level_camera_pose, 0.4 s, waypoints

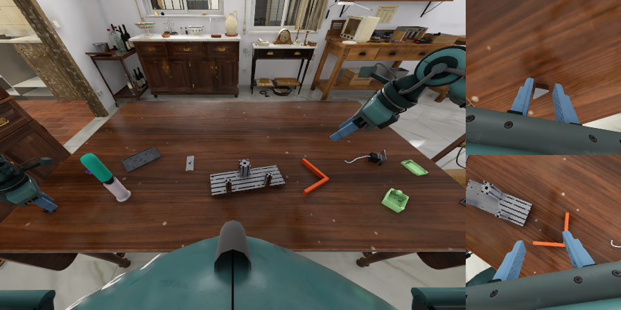R 315 273 369, -29 91 30, 71 -1 71, 60. L -635 500 260, 1 100 0, 80 0 -59, 32. Base. Head 0 45. Camera 533, 0 71 71, 100 0 0
R579568342471591530571499571060 L341625315501600500580500441032 B500500500 E500500

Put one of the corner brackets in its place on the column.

L341629315500600500580500441032
